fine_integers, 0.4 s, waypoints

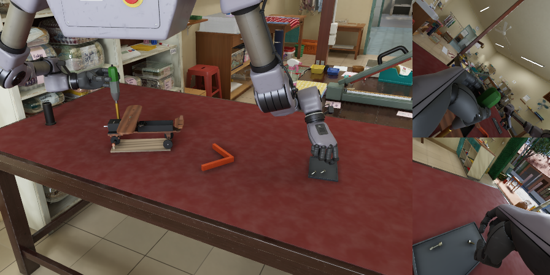R 327 -511 806, 0 0 -100, -88 -47 0, 4, tips 15 33 109, 22 61 110, 5 43 74, -11 40 66, -27 37 59. L 419 276 1034, -26 -96 -1, -96 26 -6, 27, tips 16 -25 124, 22 -67 126, 5 -67 125, -12 -66 122, -31 -61 110. Base. Camera -766 -344 1391, 88 19 -43, 21 -98 -1
32729,-51097,80560,26945,-16150,56,449,1523,3255,10855,2212,6080,10983,500,4327,7408,-1133,4034,6607,-2696,3720,5915,41893,27634,103442,9822,-13711,10506,2732,1556,-2479,12425,2228,-6733,12553,500,-6691,12517,-1248,-6623,12193,-3101,-6110,10951,0,0,0

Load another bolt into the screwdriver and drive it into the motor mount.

32575,-50914,77160,27085,-15914,56,474,1519,3207,10853,2236,6081,10980,500,4328,7416,-1137,4034,6615,-2728,3730,5847,42114,26990,107691,9720,-13824,10485,1235,2000,-5780,11226,2127,-4827,11868,500,-5739,12162,-1450,-6241,12093,-3097,-6191,10950,0,1,0
